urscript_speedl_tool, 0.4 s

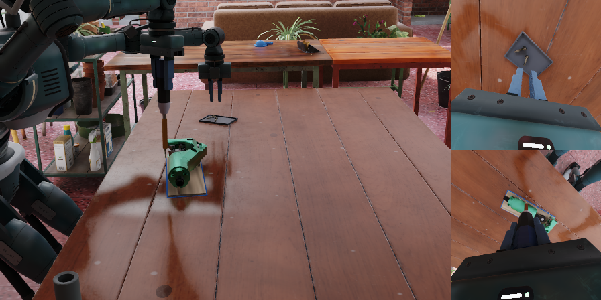R -163 330 1409, -3 100 -6, -75 2 66, 31. L -46 506 1932, 0 100 0, 100 0 1, 16. Base. Camera 591, -1 34 94, 100 2 0

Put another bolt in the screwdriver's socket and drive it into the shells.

speedl(in_tool([0.006, -0.029, 0.001, 0.00, -0.01, 0.71]), a=5) # right
rq_move(255) # right
speedl(in_tool([0.000, 0.000, 0.000, 0.00, 0.00, 0.00]), a=5) # left
rq_move(218) # left
set_base([0.000, 0.000, 0.000])
